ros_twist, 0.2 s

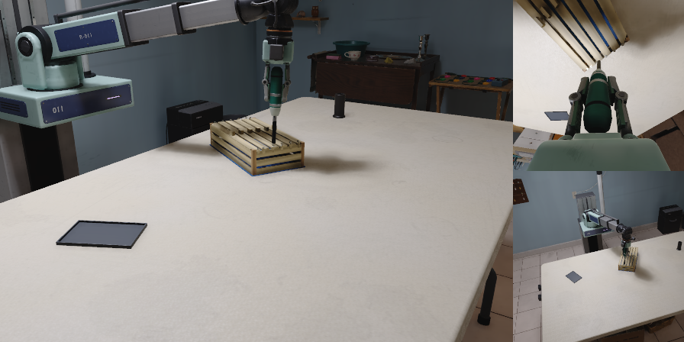R 759 152 204, -2 -6 -100, 90 43 -4, 30. Base. Camera 1405 -873 449, -53 77 -35, 82 57 -1

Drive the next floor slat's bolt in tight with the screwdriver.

twist: {linear: {x: -0.003, y: -0.003, z: 0.000}, angular: {x: 0.00, y: 0.00, z: 0.00}}
gripper: {position: 0.000}
cmd_vel: {linear: {x: 0.000, y: 0.000}, angular: {z: 0.00}}
